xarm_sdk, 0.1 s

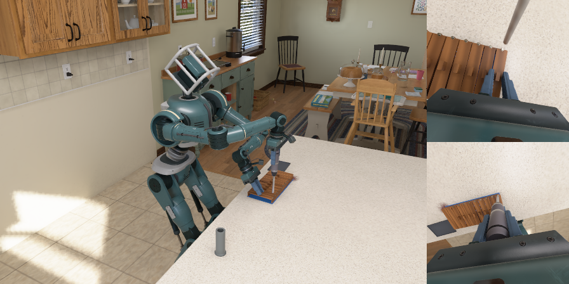R 527 -28 238, 0 0 -100, -6 -100 0, 32. L 459 -24 46, 58 -2 -81, -4 -100 -1, 18. Base. Camera 1035 -1514 985, -45 80 -39, 87 49 0
right.set_servo_cartesian([527.3, -27.6, 237.7, -179.8, 0.3, -3.3])
right.set_gripper_position(249)
left.set_servo_cartesian([459.4, -23.6, 46.2, -179.6, -35.6, -2.7])
left.set_gripper_position(138)
base.move(0.0, 0.0, 0.0)

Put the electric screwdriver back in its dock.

right.set_servo_cartesian([527.0, -28.1, 238.5, -179.8, 0.3, -3.4])
right.set_gripper_position(1)
left.set_servo_cartesian([459.4, -23.7, 47.4, -179.6, -35.7, -2.7])
base.move(0.0, 0.1, 0.0)
